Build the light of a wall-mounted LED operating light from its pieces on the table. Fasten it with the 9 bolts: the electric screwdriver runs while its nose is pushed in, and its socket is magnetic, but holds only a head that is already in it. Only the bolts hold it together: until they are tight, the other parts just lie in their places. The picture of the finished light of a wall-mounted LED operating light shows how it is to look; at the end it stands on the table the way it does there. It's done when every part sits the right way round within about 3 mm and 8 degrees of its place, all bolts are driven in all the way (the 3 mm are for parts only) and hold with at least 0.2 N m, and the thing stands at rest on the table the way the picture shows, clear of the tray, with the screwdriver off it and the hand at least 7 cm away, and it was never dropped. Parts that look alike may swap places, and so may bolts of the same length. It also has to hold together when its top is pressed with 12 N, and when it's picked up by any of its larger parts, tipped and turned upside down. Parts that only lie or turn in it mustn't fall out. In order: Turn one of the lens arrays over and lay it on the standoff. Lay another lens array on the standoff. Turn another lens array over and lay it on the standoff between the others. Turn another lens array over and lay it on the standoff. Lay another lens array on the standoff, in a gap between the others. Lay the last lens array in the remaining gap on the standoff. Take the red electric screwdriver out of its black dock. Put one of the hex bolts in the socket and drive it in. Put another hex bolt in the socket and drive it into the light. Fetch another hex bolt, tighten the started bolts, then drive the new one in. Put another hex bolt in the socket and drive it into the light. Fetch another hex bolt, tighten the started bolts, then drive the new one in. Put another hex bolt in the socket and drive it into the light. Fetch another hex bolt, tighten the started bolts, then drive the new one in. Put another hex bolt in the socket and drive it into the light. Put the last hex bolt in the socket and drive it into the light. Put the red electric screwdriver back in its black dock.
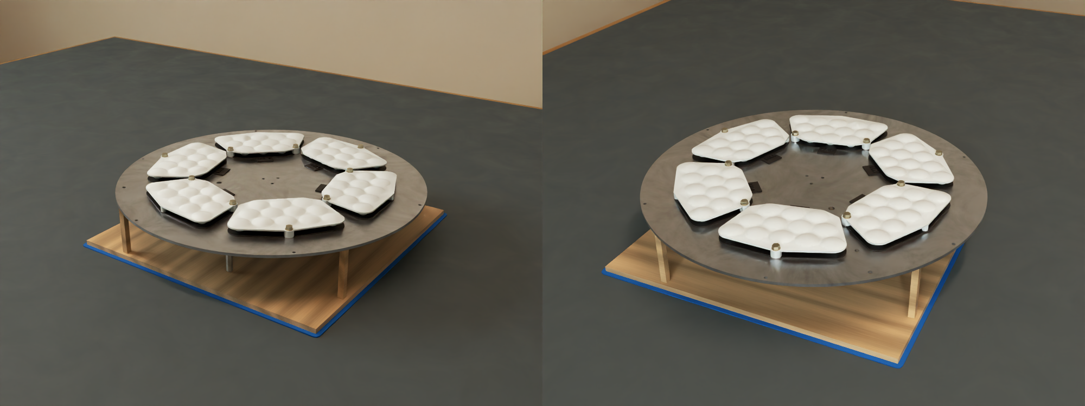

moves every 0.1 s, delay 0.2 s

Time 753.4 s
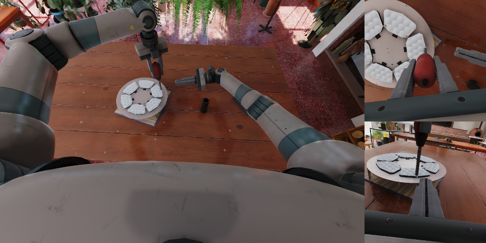C564 R489651391402517496495500600002e582611318 L467627383500600500589500545037e394561338

hold
hold
L499503499
hold
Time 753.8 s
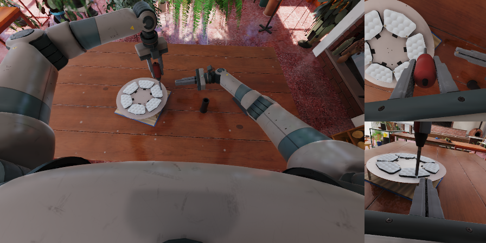C564 R489651391402517496496500600002e582611318 L467628384500600500589500545037e394561338

hold
hold
hold
hold
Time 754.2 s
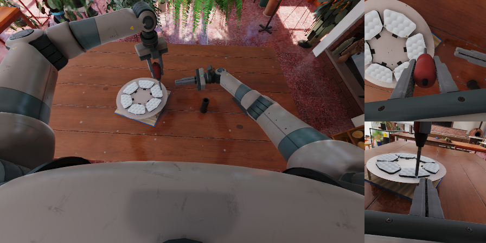C564 R489651391402517496496500600002e582611318 L466628384500600500589500545037e394561338

hold
hold
hold
hold
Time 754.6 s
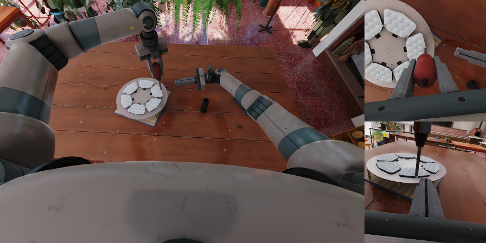C564 R489651391402517496496500600002e582611318 L466628384500600500589500546037e394561338

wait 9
L500501499
L500499499
L500495499
L501489499
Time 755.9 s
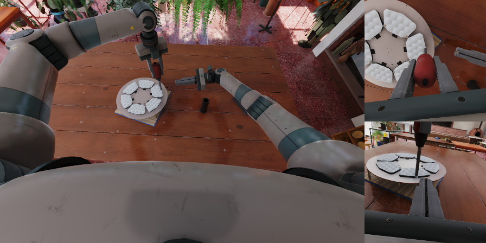C564 R489651391402517496496500600002e582610318 L467628384500600500589500545037e394561338

L503481500
L509471503
L521466506
L533467510
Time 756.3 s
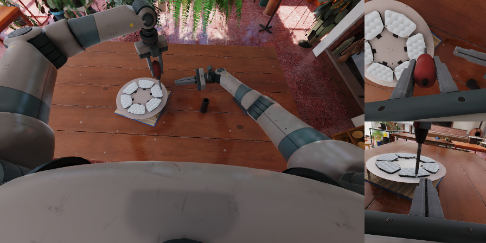C564 R489651391402517496496500600002e582610318 L467626383500600500589500545037e395560338

L544471515
L546478516
L541486513
L531494508
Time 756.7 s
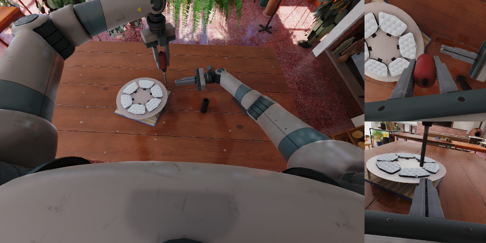C564 R489651391402517496496500600002e583611318 L477615387500600500589500545037e403554342

L518500504
L509502501
L502502500
hold
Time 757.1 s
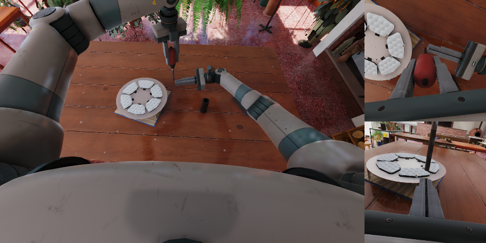C564 R489651391402517496496500600002e582611318 L487613390500600500589500545037e414552346

L500499499
hold
hold
hold
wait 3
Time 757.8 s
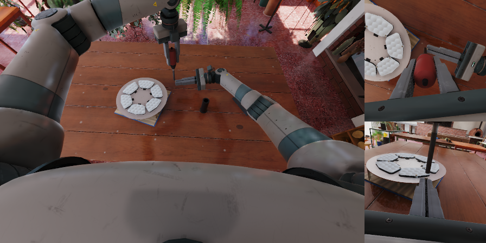C564 R489651391402517496496500600002e582611318 L487614391500600500589500545037e415553346

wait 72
L501498499
L502499499
L504501499
L505503499
L505504498
L503503498
L501502498
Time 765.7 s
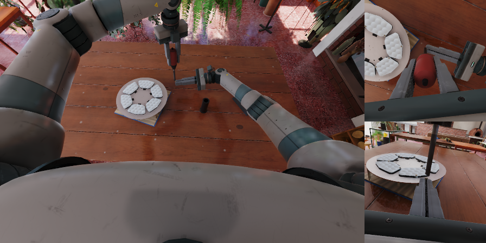C564 R489651391402517496496500600002e582611318 L488615391500600500589500545037e416553346

hold
hold
hold
hold
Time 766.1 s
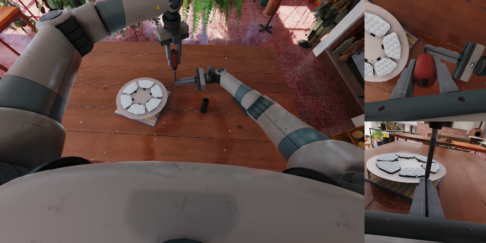C564 R489651391402517496496500600002e582611318 L489616391500600500589500545037e416554346

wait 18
L500500498
L499500498
L499500497
L499500498
L499501498
L500503499
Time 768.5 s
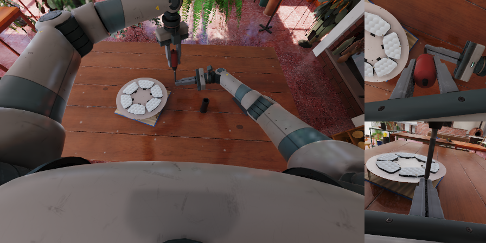C564 R489651391402517496496500600002e582611318 L489616390500600500589500545037e416554346

L500504499
L500505499
hold
hold
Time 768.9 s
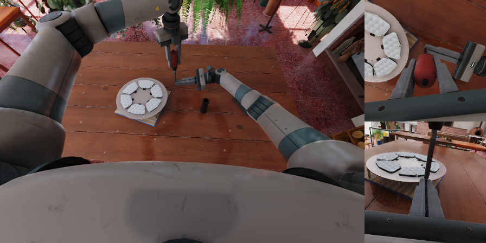C564 R489652391402518496496500600002e582610318 L489617391500600500589500545037e416555346

hold
L500500499
L500497498
L501496498
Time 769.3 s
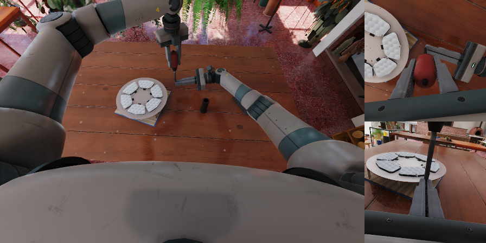C564 R489651391402518496496500600002e582610318 L489618391500600500589500545037e416555346

hold
R500497498
hold
hold
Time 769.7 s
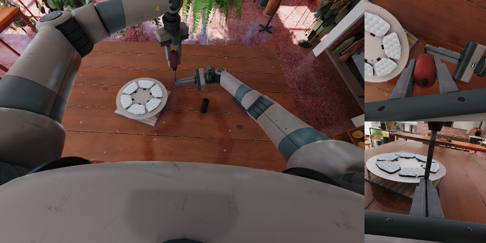C564 R489651391402517496496500600001e582610318 L489617391500600500589500545037e416555346

hold
hold
hold
hold
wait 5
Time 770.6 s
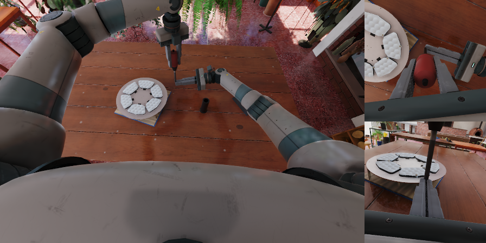C564 R489651391402517496496500600001e583610318 L489617390500600500589500545037e416554346

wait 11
R500498499500500501514
R500498499500500500508
L500498499
hold
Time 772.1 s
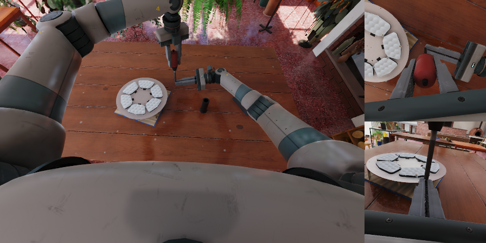C564 R489651391402517496496500600015e582610318 L489617390500600500589500545037e416555346

hold
hold
hold
hold
hold
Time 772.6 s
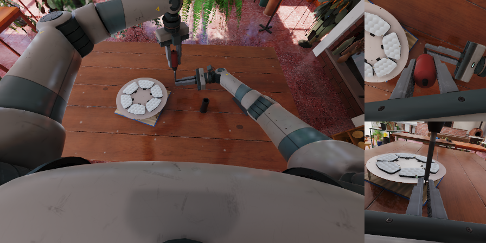C564 R489651391402517495495500600009e582610318 L489617391500600500589500545037e416555346

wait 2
R501499498 L500496498
R504498498 L500494498
R512497496497500498500 L497490496
R522495494493501495500 L492486492
R535492489486503489500e545484496 L483486484
R547489483479506484500 L472489475
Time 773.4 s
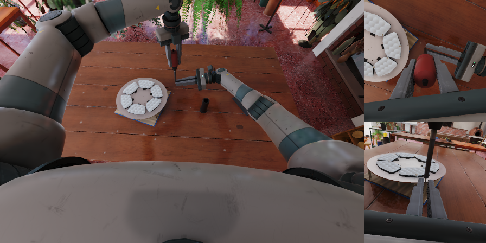C564 R490651391402517495496501600008e584610317 L489616390500600500589500545037e416554346

R556486478473509480500 L461494467
R561485475470511478500 L453498460
R563486474469514477500 L448500456
R564489475469516476500e560442492 L446502454
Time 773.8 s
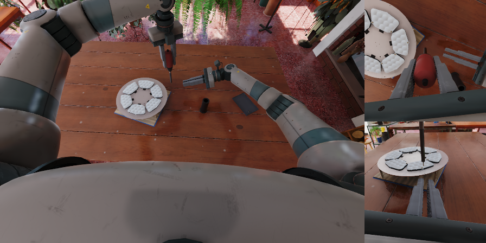C564 R503648386405532496503521598008e602604315 L481613384500600501589500545037e406553344

R564494475470519475500 L444502453
R565498476471521475500 L444502452
R566502475472523475500 L444502452
R567504475473525475500 L445503451
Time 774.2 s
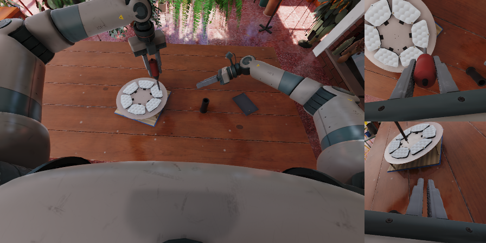C564 R524645379416555497529549583008e625586311 L465614370500600501589499545037e387554335

R568506474475527475500 L447504453
R568506474477528474500 L450505455
R569507473479530475500 L458507462
R569509473481531475500e519464485 L468510471
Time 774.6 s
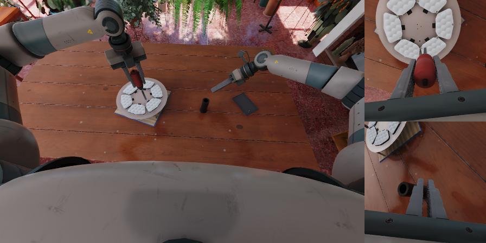C564 R546646371434575498563557553008e637569306 L447615355500600501589499545037e369555322

R570514474484532475500 L480511481
R569519475486532476500 L490511490
R567524476489533476500 L496508496
R565527477491533477500
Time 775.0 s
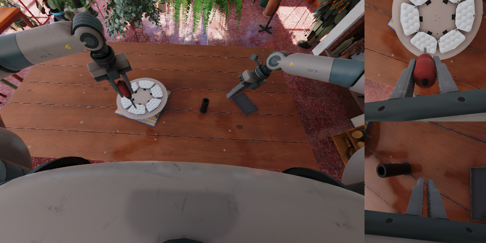C564 R568650363457590499589543515008e645558301 L435619345500600500589500545037e358556311

R561527478493532477500 L499500499
R557527478496531479500
R547526481498526482500e503502496
R536526484499520486500 Le501499503
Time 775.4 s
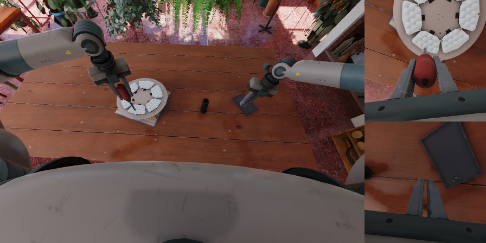C564 R589659356481598499595518476008e649555295 L434622344500600500589500545037e357557309

R523522490500512491500
R512517495
R505510498
hold
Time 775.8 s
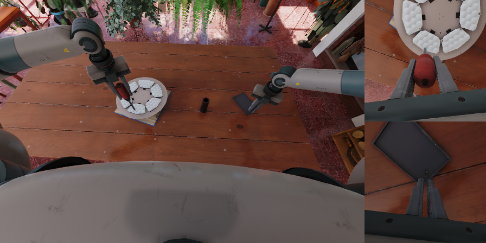C564 R602665351497600500589503454008e650555294 L434620344500600500589500545037e356556309

R500501499
hold
hold
hold
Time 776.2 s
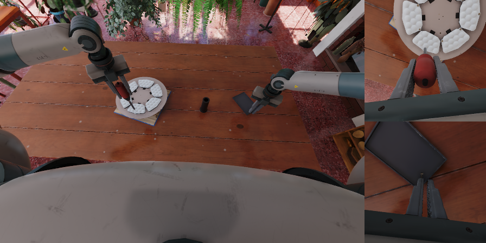C564 R604668350500600500587500451008e650555294 L434619344500600500589500545037e356554309

hold
hold
hold
hold
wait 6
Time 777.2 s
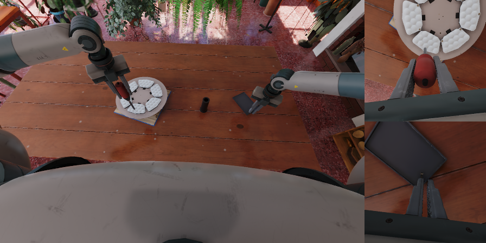C564 R604668350500600500587500451008e650556294 L434619344500600500589500545037e356554309

hold
hold
hold
hold
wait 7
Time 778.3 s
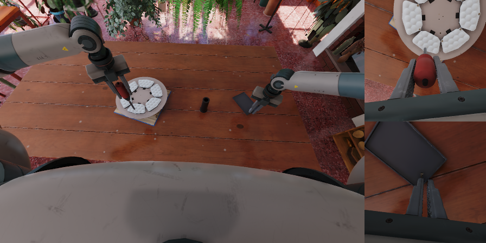C564 R604668350500600500587500451008e650556294 L434619344500600500589500545037e356554309

hold
hold
hold
hold
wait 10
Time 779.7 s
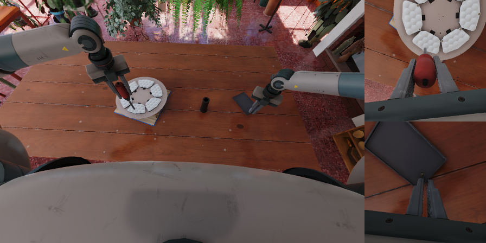C564 R604668350500600500587500451008e650556294 L434619344500600500589500545037e356554309

hold
hold
hold
hold
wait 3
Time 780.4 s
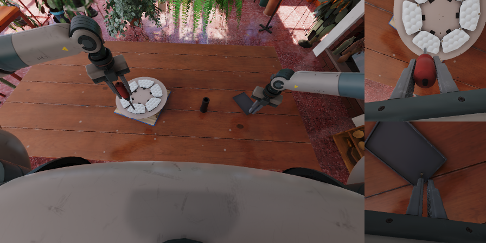C564 R604668350500600500587500451008e650556294 L434619344500600500589500545037e356554309

hold
hold
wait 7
R500500499 L500499498
R501502500 L499500497
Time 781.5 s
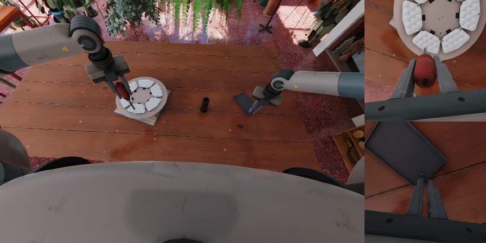C564 R604668350500600500587500451008e650556294 L434619344500600500589500545037e356554309

R501504500 L499502494
R501506501499500500500 L499504491
R501506500 L499505491
R501505500 L499505493
L499504496
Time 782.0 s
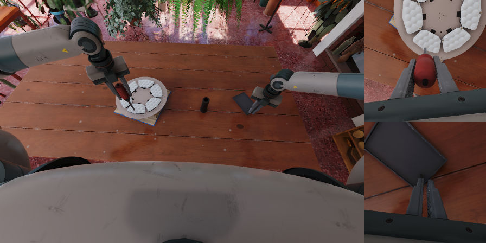C564 R604669351500600500587500451008e650556294 L434620343500600500589500545037e356555309

L500503498
R500500500
R501499501 L500500499
R502499503
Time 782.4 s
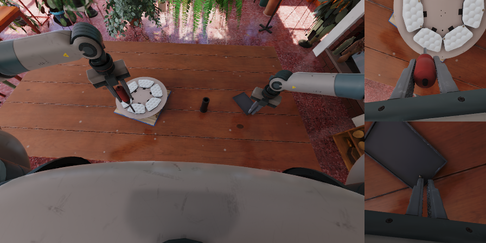C564 R605671351500600499587500451008e649557295 L434622341500600500589500545037e355556308

R503499505 L500499498
R503499506
R504499507
R504499507
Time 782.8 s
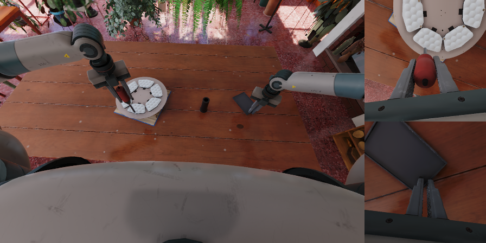C564 R605671352500600499587500451008e649557295 L434623341500600500589500545037e356556308

R504499507
R504499507
R504499507
R504499506
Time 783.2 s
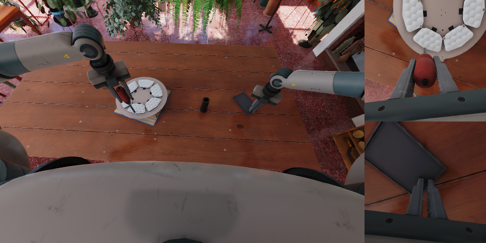C564 R607671354500600499587500451008e648557296 L434623341500600500589500545037e355556308

R505498505
hold
R502497501
R500493500
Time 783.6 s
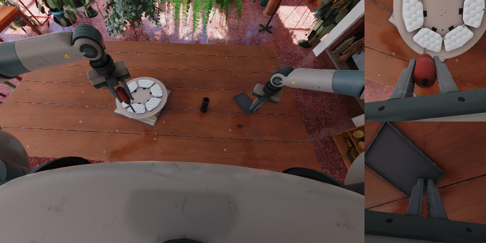C564 R608671357500600499587500451008e648557297 L434623341500600500589500545037e356556308

R498488500
R496485500
R493485500
R493490500
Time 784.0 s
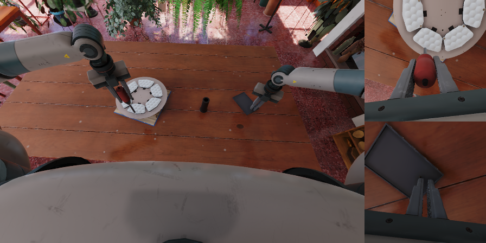C564 R608669357500600499587500451008e648557297 L434623341500600500589500545037e355556308

R492497500
R494503499
R496506499
R499506499
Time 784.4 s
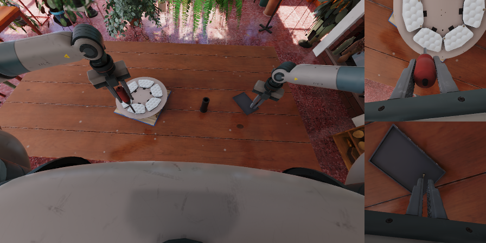C564 R606666358500600499587500451008e648555297 L434623341500600500589500545037e356556308

hold
hold
hold
hold
